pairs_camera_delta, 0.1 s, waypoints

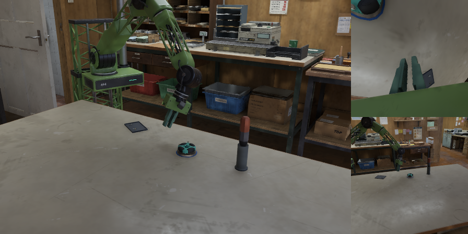R -42 45 1404, -42 89 18, -82 -29 -49, 12. Base. Camera 599, 0 -94 -35

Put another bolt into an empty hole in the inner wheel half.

position x=-27 y=-9 z=+23 rotation rx=+10.7 ry=-10.1 rz=+4.2 | base forward=+1 left=+0 turn_left=-0.1
